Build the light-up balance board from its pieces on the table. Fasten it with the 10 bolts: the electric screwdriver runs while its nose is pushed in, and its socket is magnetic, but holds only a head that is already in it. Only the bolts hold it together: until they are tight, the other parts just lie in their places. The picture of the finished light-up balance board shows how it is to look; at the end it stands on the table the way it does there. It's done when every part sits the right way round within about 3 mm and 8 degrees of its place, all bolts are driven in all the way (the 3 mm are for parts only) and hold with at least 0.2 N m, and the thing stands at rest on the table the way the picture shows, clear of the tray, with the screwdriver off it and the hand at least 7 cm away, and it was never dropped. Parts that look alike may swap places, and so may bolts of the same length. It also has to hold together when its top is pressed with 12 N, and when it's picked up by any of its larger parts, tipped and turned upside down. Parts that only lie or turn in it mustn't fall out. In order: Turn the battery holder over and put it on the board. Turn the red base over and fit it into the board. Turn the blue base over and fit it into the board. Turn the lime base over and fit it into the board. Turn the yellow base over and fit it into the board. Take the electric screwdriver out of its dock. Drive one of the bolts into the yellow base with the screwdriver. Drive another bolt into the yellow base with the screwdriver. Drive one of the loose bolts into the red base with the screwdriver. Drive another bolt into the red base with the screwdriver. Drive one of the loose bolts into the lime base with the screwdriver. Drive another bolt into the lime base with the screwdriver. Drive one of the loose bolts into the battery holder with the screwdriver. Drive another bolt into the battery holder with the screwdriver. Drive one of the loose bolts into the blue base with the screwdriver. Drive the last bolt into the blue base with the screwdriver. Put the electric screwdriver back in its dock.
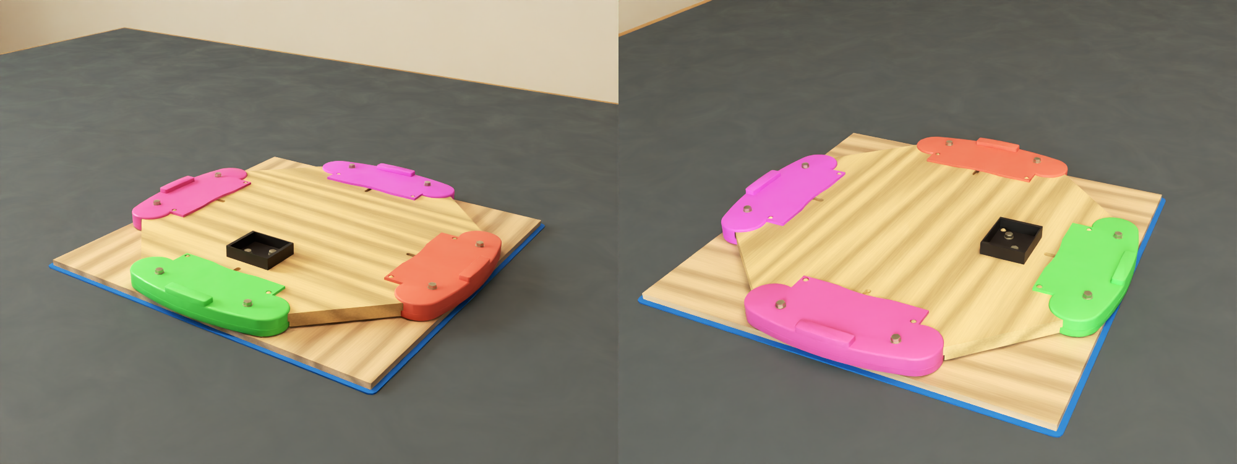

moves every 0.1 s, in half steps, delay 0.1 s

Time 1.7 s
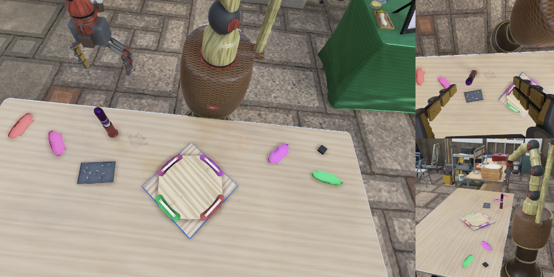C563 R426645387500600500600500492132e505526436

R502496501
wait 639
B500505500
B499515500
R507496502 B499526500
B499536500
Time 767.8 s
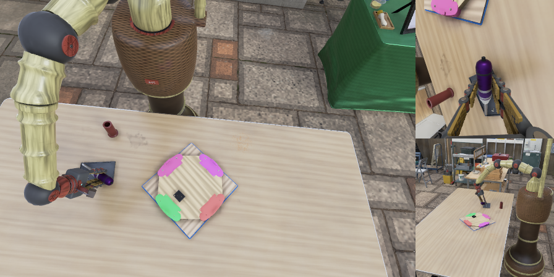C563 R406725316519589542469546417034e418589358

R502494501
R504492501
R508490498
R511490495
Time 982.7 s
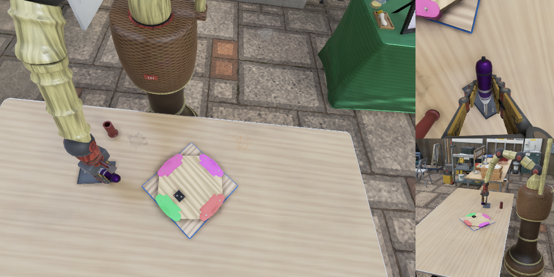C563 R413723317497600496457495410034e427557362

hold
hold
hold
hold
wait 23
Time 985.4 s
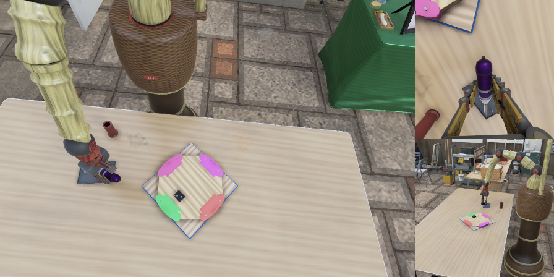C563 R413723317497600496457495410034e427557362

hold
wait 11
R502494501
R504490501
R512482497499498496500
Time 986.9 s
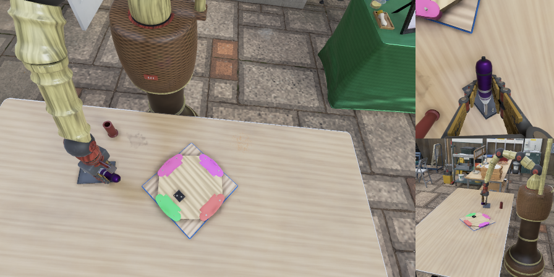C563 R413723317497600496456495410034e427557362

R523470492495498489500
R534460489494498483500
R548450486492496475500
R559442481490496469500
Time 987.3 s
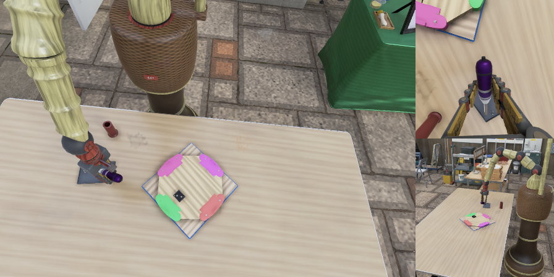C563 R419717315505600493457496410034e427552364

R562440476489496466500
R560440475487494466500
R558446475487494466500
R558450477487494464500
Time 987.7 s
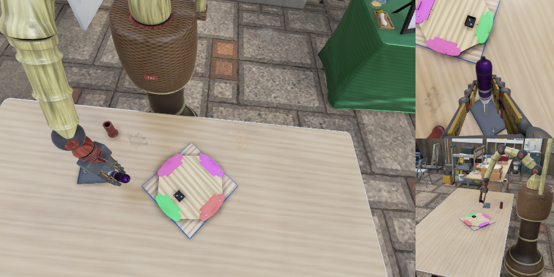C563 R430707311525596486460498409034e427548367

R556454478487496464500
R554456478487496464500
R552458479489496466500
R552462479489494466500
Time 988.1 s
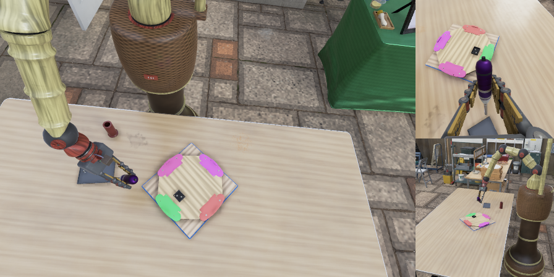C563 R443697305551583479463499407034e424548369

R552470479487494466500
R551474481487496464500
R550478479487496464500
R549482480489494464500
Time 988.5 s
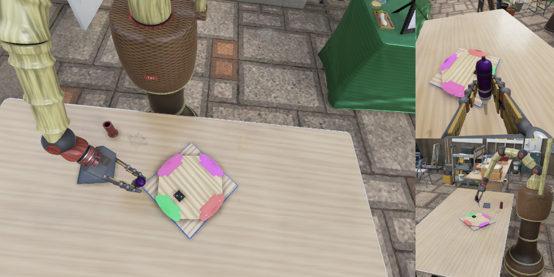C563 R453692300568569475466500406034e423553367

R548488478489494466500
R544494479488496468500
R539500482489498472500
R532506488492498475500
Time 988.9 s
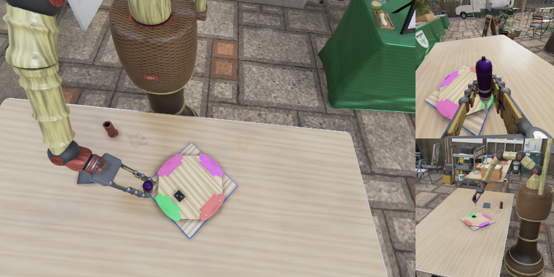C563 R463691295584548474470500405034e422566363

R521510493494498483500
R512514499496500491500
R504510501
R503506503
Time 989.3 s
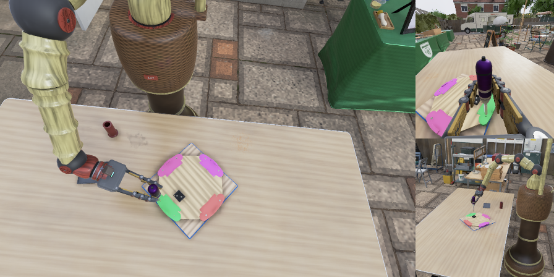C563 R467693293589536473472499404034e422576361

R500500502
hold
hold
hold
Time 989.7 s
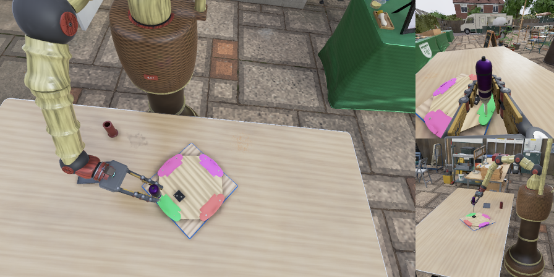C563 R468695293589536473471499404034e422578361

hold
hold
hold
hold
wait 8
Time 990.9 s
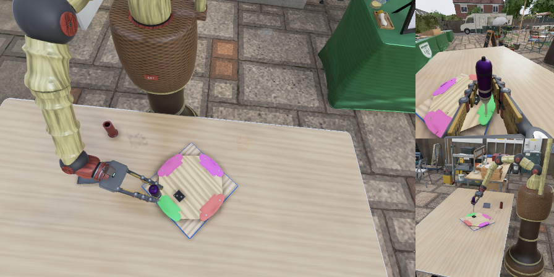C563 R468695293589536473471499404034e422578361

hold
hold
hold
hold
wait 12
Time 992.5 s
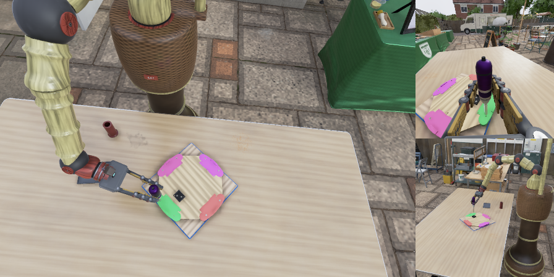C563 R468695293589536473471499404034e422578361

R499496502500500498500
R499498502
R499504502
R499506504
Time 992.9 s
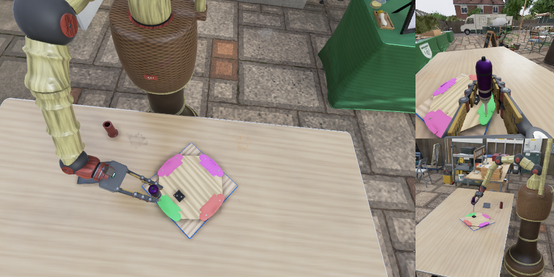C563 R467696293590535473471499404034e421579361

R499506504
R500502502
R500500502
R500500502
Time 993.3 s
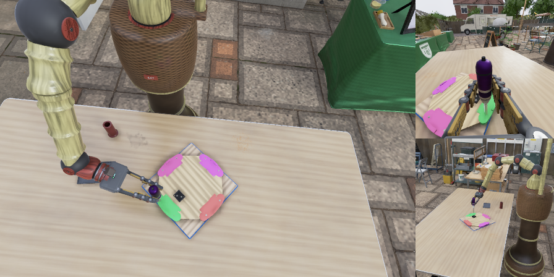C563 R467697293590535473471499404034e421581360

R500500500
R500498502
R503496503
R501496506
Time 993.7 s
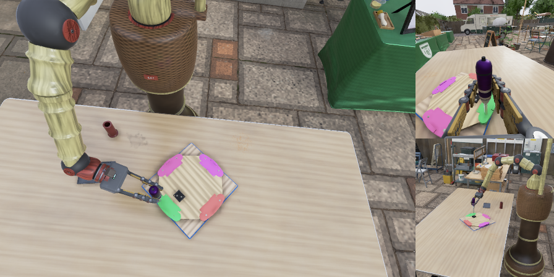C563 R467698293590535473471499404034e421581360

R497494505
hold
R500496500
hold
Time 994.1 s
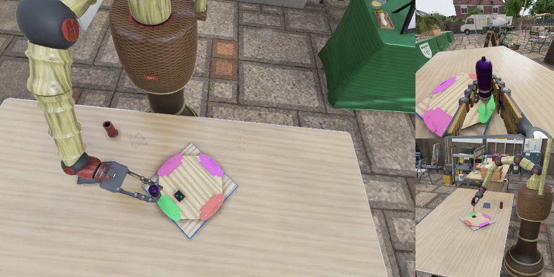C563 R467698293590535473471499404034e421581360

hold
hold
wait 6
R500498502
R500502502
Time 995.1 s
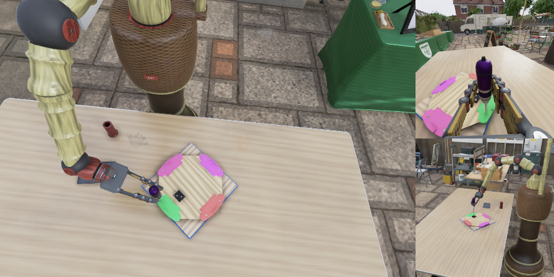C563 R467698293590535473471499404034e421581360

R500504502
R500504502
R501506504500500500500
R501506504
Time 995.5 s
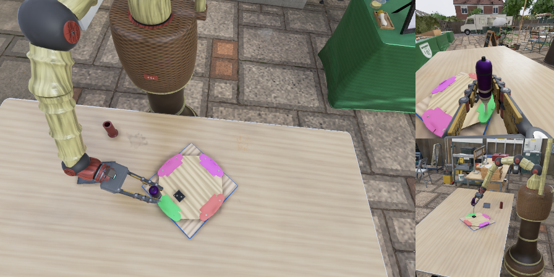C563 R467699293590535473471499404034e421583360

hold
hold
R501504504
hold
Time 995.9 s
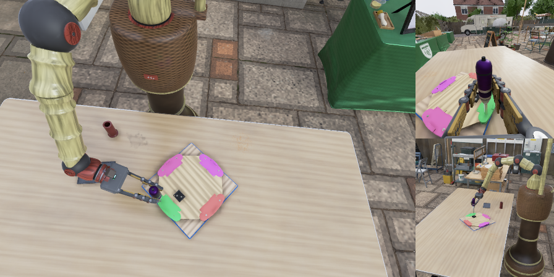C563 R467700293590535473471500404034e421584360

hold
hold
hold
hold
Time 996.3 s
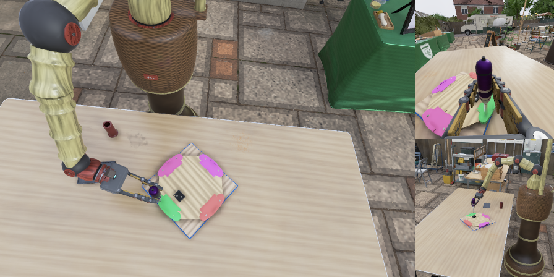C563 R467700293590535473471500404034e421584360

R502504501
hold
hold
hold
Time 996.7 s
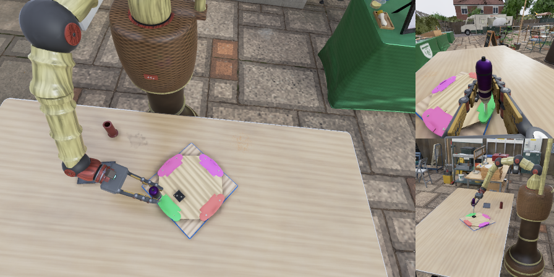C563 R467700293590535473471500404034e421584360

hold
hold
hold
hold
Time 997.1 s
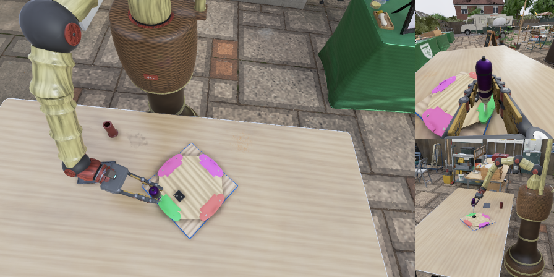C563 R467700293590535473471500404034e421584360

R503502503
R503504503
R501504504
hold
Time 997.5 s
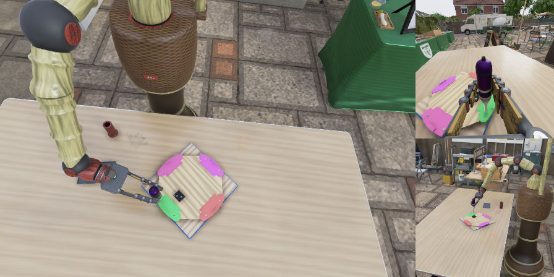C563 R467700293590535473471500404034e421584360

hold
R503502503
hold
R503504503
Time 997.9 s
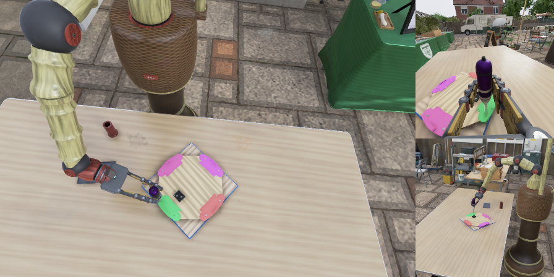C563 R467700293590535473471500404034e421584360

hold
hold
hold
hold
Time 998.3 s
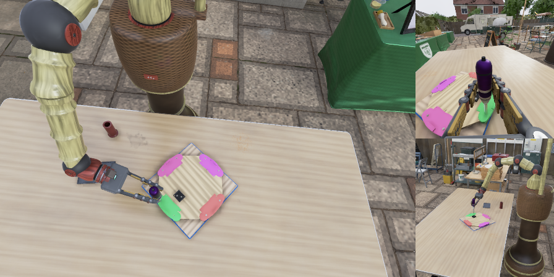C563 R467700293590535473471500404034e421584360

hold
hold
hold
hold
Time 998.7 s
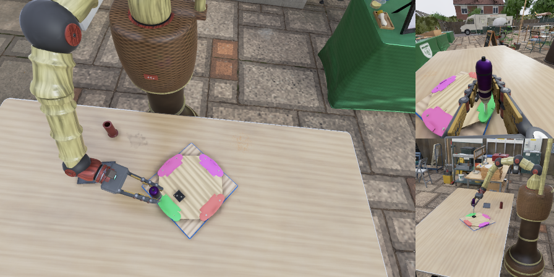C563 R467701293590535473471500404034e421584360

hold
hold
hold
R500504502
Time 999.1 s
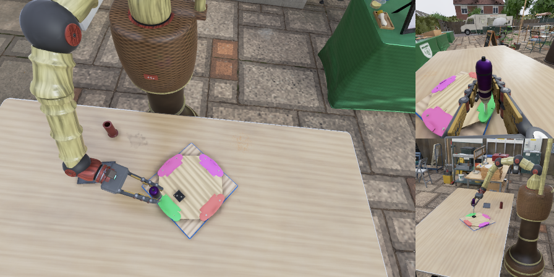C563 R467701293590535473471500404034e421584360

hold
hold
hold
hold
hold
